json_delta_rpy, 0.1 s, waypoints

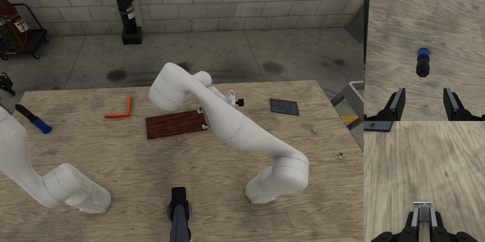R 418 -309 36, -10 -66 -75, -99 15 0, 12. L 419 667 286, 0 0 -100, 22 -98 0, 51. Camera -90 -4 813, 55 -3 -84, -5 -100 0

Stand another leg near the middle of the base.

{"right": {"position": {"x": -1.2, "y": 6.1, "z": 17.6}, "rotation": {"roll": 7.7, "pitch": 3.4, "yaw": 2.1}, "grip": 0.00}, "left": {"position": {"x": 0.1, "y": 0.0, "z": 0.0}}}
